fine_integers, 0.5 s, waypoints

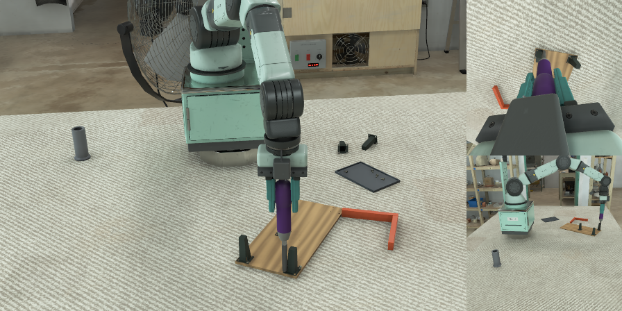R 627 96 171, 0 0 -100, -14 -99 0, 35. Camera 1819 -7 840, -91 0 -42, 3 100 -4
62738,9550,17118,-31295,2195,23,3493

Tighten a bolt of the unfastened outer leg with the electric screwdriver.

62714,9521,16677,-31345,2230,8,2497
